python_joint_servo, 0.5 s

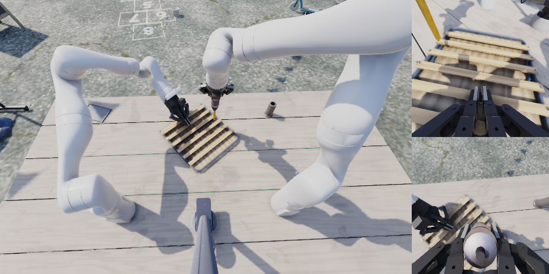R joints 28 18 -21 104 37 49 105, 469 -67 247, 43 -4 -90, -9 -100 0, 38. L joints -13 72 -47 73 3 70 110, 477 75 49, -53 -53 -66, -75 65 8, 6. Camera -92 -3 811, 52 -2 -85, -4 -100 0
right.servo_j([0.494, 0.321, -0.373, 1.814, 0.643, 0.852, 1.827])
right.gripper.move(0.038)
left.servo_j([-0.224, 1.264, -0.823, 1.282, 0.055, 1.224, 1.920])
left.gripper.move(0.006)

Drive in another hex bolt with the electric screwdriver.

right.servo_j([0.390, 0.408, -0.350, 1.749, 0.641, 0.745, 2.022])
right.gripper.move(0.028)
left.servo_j([-0.222, 1.271, -0.817, 1.279, 0.060, 1.218, 1.920])
left.gripper.move(0.008)
